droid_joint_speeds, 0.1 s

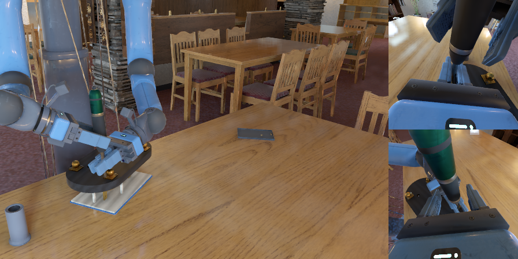R joints 13 8 96 64 -99 96, 512 -114 212, 16 87 -46, 99 -14 8, 62. L joints -22 9 75 73 -49 90, 525 -133 140, 32 -91 -28, -95 -31 -9, 14. Torso joints 724. Base. Camera 1292 -403 573, -74 55 -38, 58 81 3

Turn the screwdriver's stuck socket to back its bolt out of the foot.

[0.00, 0.01, -0.01, 0.00, 0.00, 0.00, 0.35, -0.14, -0.14, 0.18, -0.16, 0.48, 0.28, 1.00, 0.000, 0.000, 0.000, 0.00]
